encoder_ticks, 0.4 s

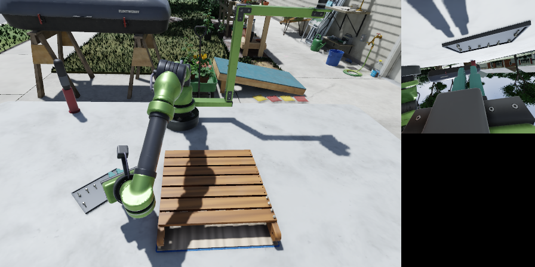R joints 3 64 -11 61 -76 130 -85, 395 -179 69, -74 -47 -49, 54 -84 -1, 11. Camera 838 10 551, -80 8 -60, 7 100 5
2077,2777,1928,2743,1186,3524,1082,11

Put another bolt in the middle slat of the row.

2120,2818,1927,2772,1182,3414,1140,11
